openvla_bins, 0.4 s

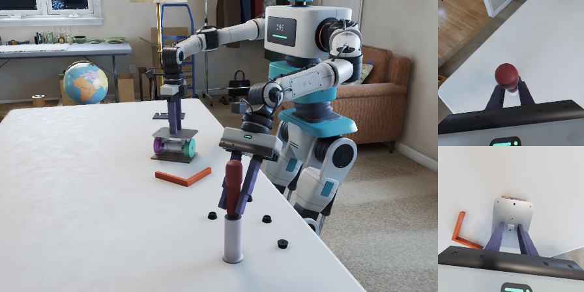R -155 -62 1516, 1 94 35, 27 -34 90, 36. L 28 129 913, -30 94 -17, -85 -18 49, 30. Base. Camera 572, 0 -94 -34

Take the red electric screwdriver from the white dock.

128 118 127 128 130 129 72 128 120 125 128 128 128 41 128 128 128
